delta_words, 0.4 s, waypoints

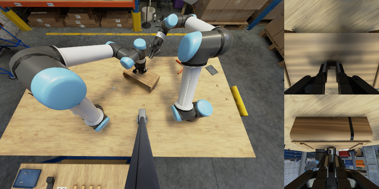R 79 647 635, -45 56 -70, 84 0 -54, 12. L -10 697 500, 1 100 0, -84 1 55, 17. Camera 839, 0 93 38, 100 0 0

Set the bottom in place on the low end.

L down 3 close 17
